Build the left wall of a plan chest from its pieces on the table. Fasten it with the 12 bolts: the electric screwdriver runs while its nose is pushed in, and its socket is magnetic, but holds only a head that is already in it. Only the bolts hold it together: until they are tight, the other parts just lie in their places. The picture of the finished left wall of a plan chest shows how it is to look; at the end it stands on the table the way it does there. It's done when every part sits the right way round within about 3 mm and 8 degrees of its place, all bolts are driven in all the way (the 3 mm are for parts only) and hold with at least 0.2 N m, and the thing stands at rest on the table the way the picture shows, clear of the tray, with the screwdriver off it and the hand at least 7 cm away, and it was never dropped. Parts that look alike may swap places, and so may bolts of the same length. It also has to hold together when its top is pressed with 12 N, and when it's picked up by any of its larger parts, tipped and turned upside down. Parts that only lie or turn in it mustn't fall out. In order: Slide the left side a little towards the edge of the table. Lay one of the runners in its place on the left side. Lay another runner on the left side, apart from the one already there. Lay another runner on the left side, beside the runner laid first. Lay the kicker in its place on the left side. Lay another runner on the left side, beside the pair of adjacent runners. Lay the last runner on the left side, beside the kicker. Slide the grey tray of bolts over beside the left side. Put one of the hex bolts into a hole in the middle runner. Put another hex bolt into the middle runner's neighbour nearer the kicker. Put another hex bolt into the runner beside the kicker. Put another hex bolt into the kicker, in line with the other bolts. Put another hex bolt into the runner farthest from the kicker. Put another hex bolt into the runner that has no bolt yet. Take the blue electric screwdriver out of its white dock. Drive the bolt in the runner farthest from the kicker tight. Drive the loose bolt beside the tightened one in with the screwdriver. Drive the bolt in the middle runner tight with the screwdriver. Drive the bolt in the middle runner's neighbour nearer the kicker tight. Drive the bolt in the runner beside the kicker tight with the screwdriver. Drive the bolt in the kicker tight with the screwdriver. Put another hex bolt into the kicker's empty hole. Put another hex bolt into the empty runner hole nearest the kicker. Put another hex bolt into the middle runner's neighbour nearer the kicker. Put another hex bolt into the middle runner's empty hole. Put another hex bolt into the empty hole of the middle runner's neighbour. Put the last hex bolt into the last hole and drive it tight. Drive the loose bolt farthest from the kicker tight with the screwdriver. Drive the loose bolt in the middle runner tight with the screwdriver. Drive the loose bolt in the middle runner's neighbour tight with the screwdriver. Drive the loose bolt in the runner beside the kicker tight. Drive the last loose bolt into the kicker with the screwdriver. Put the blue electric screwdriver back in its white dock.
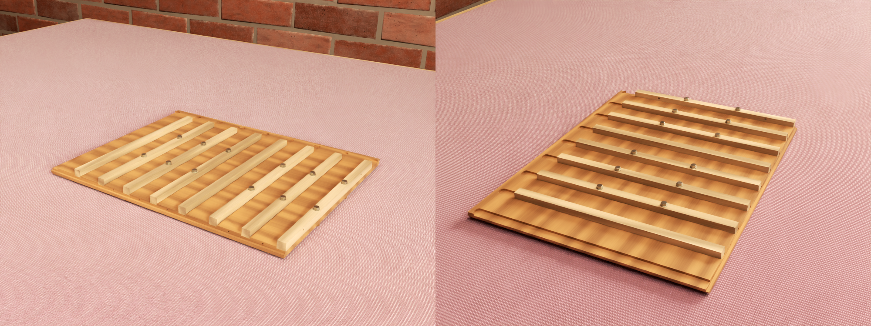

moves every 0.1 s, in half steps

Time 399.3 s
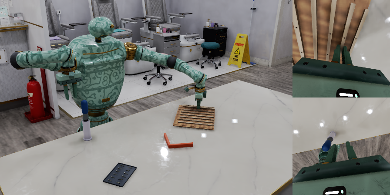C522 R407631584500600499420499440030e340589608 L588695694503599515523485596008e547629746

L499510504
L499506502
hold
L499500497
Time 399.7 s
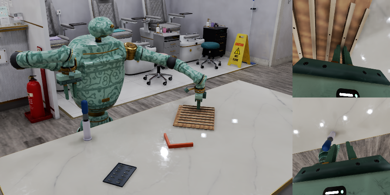C522 R407631584500600499420499440030e340589608 L588696694504599515523485596008e547630746

hold
L499500497
L499498497
hold
L497500497497500501500
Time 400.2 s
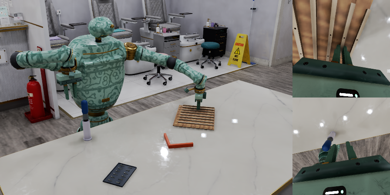C522 R407631584500600499420499440030e340589608 L588696693503599515523485596008e547630745

L496500499494500500500
L498500499491500501500
L502500501491500501500
L503500499493500502500
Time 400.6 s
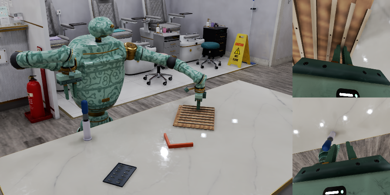C522 R407631584500600499420499440030e340589608 L588697693503599510523490597008e547630748

L503500499493500502500
L502500501493500502500
L499500502493500502500
L499502504493500502500
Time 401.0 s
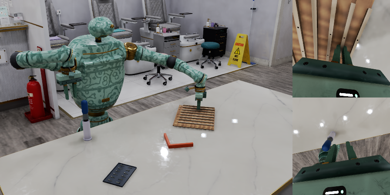C522 R407631584500600499420499440030e340589608 L588697693501600504523496597008e547630750

L499504502493500502500
L499504502496500501500
hold
hold
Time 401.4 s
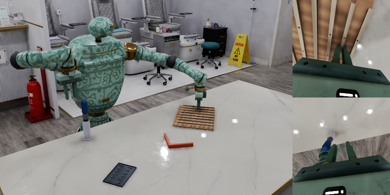C522 R407631584500600499420499440030e340589608 L588697693500600501524499597008e547630751

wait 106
R498502499500502500505
R486512491500512500500 L499500502
R468524482500526500512 L499496502500500500514
R449538469500540500500 L499496502500500500512
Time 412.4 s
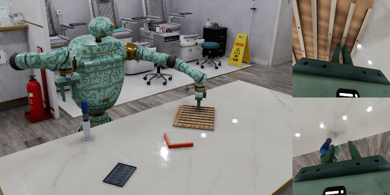C522 R404634582500600499415499448044e338591609 L588697693500600501524499597022e547630752

R433548460500552500510
R424552455500560500500 L498492499
R423554457499560502509 L498482499
R423556457499560502500 L500468500
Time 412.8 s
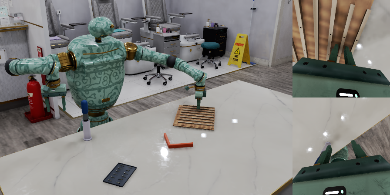C522 R388645572499600500401499488063e329600613 L588695693500600501524499597020e547629752

R426556456498560499510 L498458499
R426554454498560499500 L491454501
R429554452499560502510 L480452502
R429554452499560502500 L466440500
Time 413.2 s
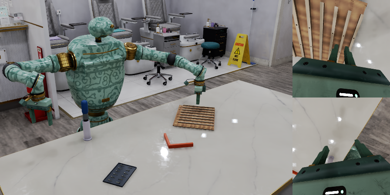C522 R372657562499600501406499533083e324605616 L586685693501600501524499597020e548626755

R427556452497560501509 L454424498
R426554454498560499500 L446416498
R426554456498560499509 L442414497
R426554454497560501500 L442418497
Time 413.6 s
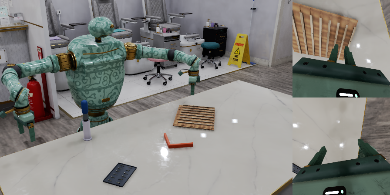C522 R356670552499600501430499572101e324608616 L575668693501600500524499597020e548619760

R431554453499558502507 L442420498
R442548457500550500500 L443420501
R454540465498540499500e527502479 L447420502
R469528473497528501500 L447420502
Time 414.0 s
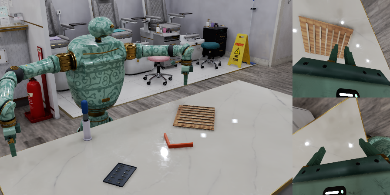C522 R343681544499600502462498593108e329610612 L563650692501600500524499597020e549611762

R481516481497518501500 L445420502
R490508491498510499500 L452430500
L460444500
L472460502
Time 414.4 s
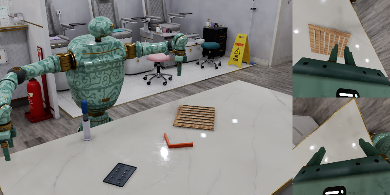C522 R340683541499600501471499596108e331610610 L552636693501600501524499597020e548604761

L481474500499500502500
L490486499
hold
L499500502
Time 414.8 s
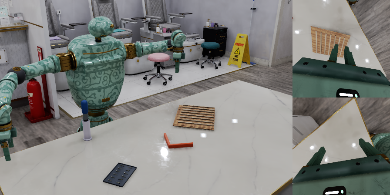C522 R340683541499600501471499596108e331610610 L550632692500600500524500597020e548602760

hold
hold
hold
B499498505
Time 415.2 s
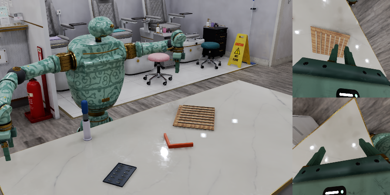C522 R340683541499600501471499596108e331610610 L550632693500600500523500597020e548602760

B498494515
B497489526
B495484536
B494480545
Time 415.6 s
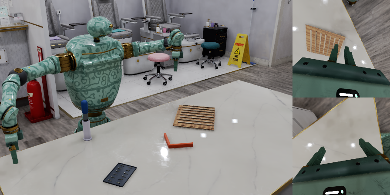C522 R352683533499600501462499593108e336610603 L547632704500600500515500599020e541602769

B493477554
B492473562
B492470568
B492468573
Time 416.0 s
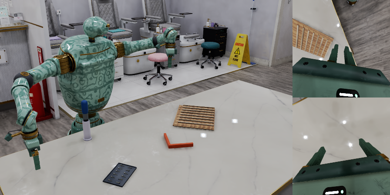C522 R380683521499600500445499584108e350610587 L538632726500600500495500600020e521602788

B491467576
B491466579
B491466579
B491466578
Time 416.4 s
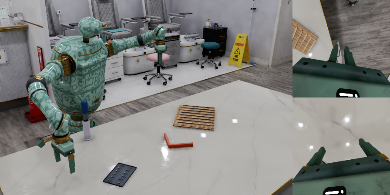C522 R416683514499600500427499568108e371610571 L522632750500600500472500596020e491602806

B491467575
B491469571
B492472565
B493474558
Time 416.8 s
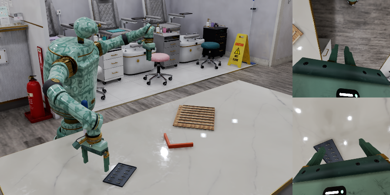C522 R449683515499600500414499551108e394610561 L503632768500600500452500588020e460602816

B494478550
B495482542
B496486532
B497491521
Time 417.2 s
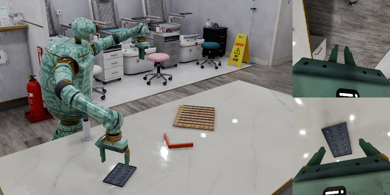C522 R467683518499600500409499541108e408610557 L491632776500600500442500582020e441602819

B498496510
hold
hold
hold
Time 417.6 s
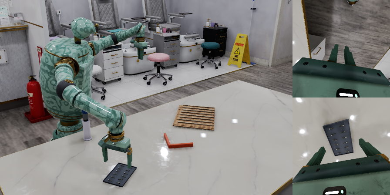C522 R469683518499600500408499540108e410610557 L490632776500600500442500581020e438602819

hold
hold
hold
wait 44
R501504503
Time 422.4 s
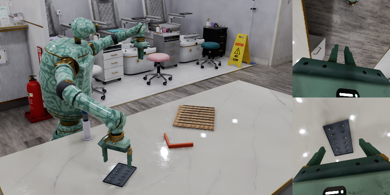C522 R468683518499600500408499540108e410610557 L490632776500600500442500581020e438602819

R505518506
R508536507500498500500
R513550506
R511554504
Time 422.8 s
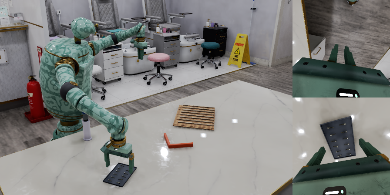C522 R471692520498600500408499539108e414613558 L490632776500600500442500581020e438602819

R508544502
R502530501
R500516500
R499508502
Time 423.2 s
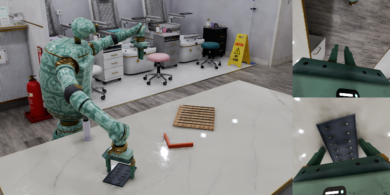C522 R471698520499600500408499539108e417616560 L490632776500600500442500581020e438602819

hold
R498500499
R498500499
R498500499500500500472
hold
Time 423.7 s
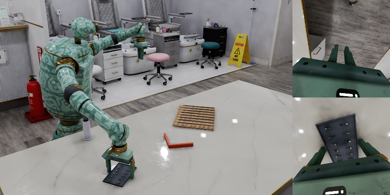C522 R471698520499600500408499539096e417617559 L490632776500600500442500581020e438602819

R500500500
hold
hold
hold
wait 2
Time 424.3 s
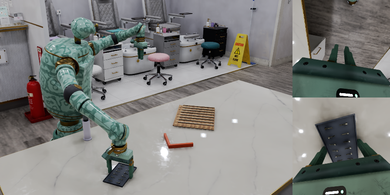C522 R471698520499600500408499539096e417617559 L490632776500600500442500581020e438602819

hold
hold
hold
hold
hold
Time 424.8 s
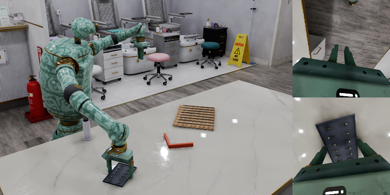C522 R471698520499600500408499539096e417617560 L490632776500600500442500581020e438602819

hold
hold
hold
hold
hold
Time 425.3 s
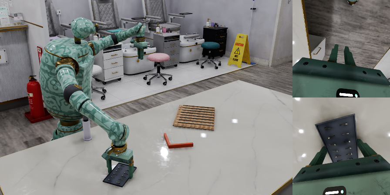C522 R471698520499600500408499539096e417617560 L490632776500600500442500581020e438602819

R501496498
R501492498
R500484500
R500476506500498500500
